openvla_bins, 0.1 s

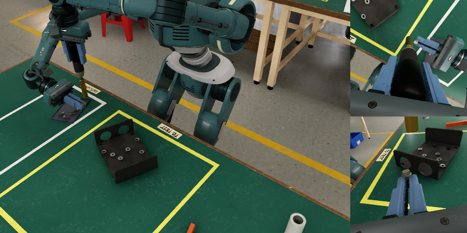R -332 -41 1217, 87 46 -14, -40 52 -76, 5. L -303 -179 1058, 2 74 67, -95 -20 25, 36. Base. Camera 867, -1 -76 -65

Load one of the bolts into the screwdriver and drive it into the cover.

133 129 123 127 140 119 0 128 128 128 128 128 128 0 128 128 128
